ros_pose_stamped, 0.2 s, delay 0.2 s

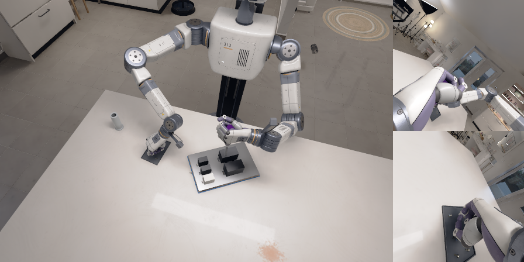R 581 -260 782, -7 -8 -99, 74 -68 1, 0, tips 18 40 106, 19 54 107, 6 44 66, -10 42 59, -22 41 54. L 514 13 1094, -49 -87 3, -86 48 -18, 0, tips 38 -65 102, 20 -36 72, 5 -35 72, -9 -31 71, -24 -34 71. Base. Camera 1045 81 1784, -54 -16 -83, -30 95 2
right_pose: {position: {x: 0.5813, y: -0.2604, z: 0.7823}, orientation: {x: 0.915, y: 0.401, z: -0.048, w: 0.025}}
right_gripper: {position: 0.0000}
right_thumb: {thumb_x: 0.0177, thumb_y: 0.0405, thumb_z: 0.1055}
right_index: {index_x: 0.0189, index_y: 0.0537, index_z: 0.1072}
right_middle: {middle_x: 0.0062, middle_y: 0.0439, middle_z: 0.0665}
right_ring: {ring_x: -0.0103, ring_y: 0.0416, ring_z: 0.0593}
right_little: {little_x: -0.0219, little_y: 0.0406, little_z: 0.0536}
left_pose: {position: {x: 0.5137, y: 0.0128, z: 1.0937}, orientation: {x: 0.297, y: -0.629, z: 0.418, w: 0.585}}
left_gripper: {position: 0.0000}
left_thumb: {thumb_x: 0.0384, thumb_y: -0.0650, thumb_z: 0.1016}
left_index: {index_x: 0.0197, index_y: -0.0357, index_z: 0.0722}
left_middle: {middle_x: 0.0054, middle_y: -0.0351, middle_z: 0.0724}
left_ring: {ring_x: -0.0090, ring_y: -0.0310, ring_z: 0.0706}
left_little: {little_x: -0.0237, little_y: -0.0339, little_z: 0.0711}
base: {forward: 0.0000, left: 0.0000, turn_left: 0.000}

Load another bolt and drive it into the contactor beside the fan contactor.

right_pose: {position: {x: 0.5791, y: -0.2555, z: 0.7950}, orientation: {x: 0.890, y: 0.448, z: -0.037, w: 0.069}}
right_thumb: {thumb_x: 0.0178, thumb_y: 0.0421, thumb_z: 0.1045}
right_index: {index_x: 0.0189, index_y: 0.0515, index_z: 0.1055}
right_middle: {middle_x: 0.0059, middle_y: 0.0442, middle_z: 0.0662}
right_ring: {ring_x: -0.0103, ring_y: 0.0416, ring_z: 0.0595}
right_little: {little_x: -0.0215, little_y: 0.0407, little_z: 0.0536}
left_pose: {position: {x: 0.5201, y: 0.0008, z: 1.0937}, orientation: {x: 0.298, y: -0.631, z: 0.416, w: 0.583}}
left_thumb: {thumb_x: 0.0342, thumb_y: -0.0675, thumb_z: 0.1010}
left_index: {index_x: 0.0207, index_y: -0.0419, index_z: 0.0513}
left_middle: {middle_x: 0.0055, middle_y: -0.0406, middle_z: 0.0507}
left_ring: {ring_x: -0.0102, ring_y: -0.0420, ring_z: 0.0467}
left_little: {little_x: -0.0226, little_y: -0.0399, little_z: 0.0441}
base: {forward: 0.0000, left: -0.0002, turn_left: 0.000}
